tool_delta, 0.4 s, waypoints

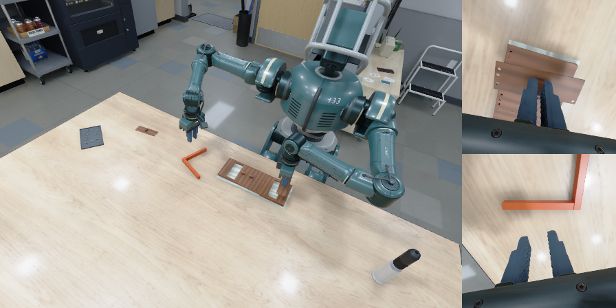R -110 753 826, -3 100 2, -60 0 -80, 24. L 287 770 612, 7 100 -4, -41 -1 -91, 7. Base. Camera 1612, 6 71 70, 100 -9 0

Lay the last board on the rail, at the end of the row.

R412512507500501546500 L473500521500500507494 B500499500
